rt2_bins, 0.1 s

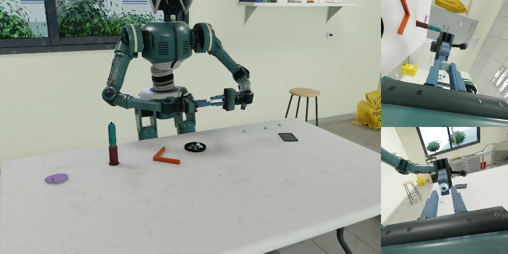R 390 62 990, 0 100 0, 100 0 -2, 28. L 390 102 993, 0 -100 1, 3 1 100, 21. Base. Camera 1935 -759 1491, -85 40 -34, 43 90 1

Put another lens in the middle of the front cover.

0 128 131 128 128 128 128 189 128 128 128 128 128 128 215 128 128 128
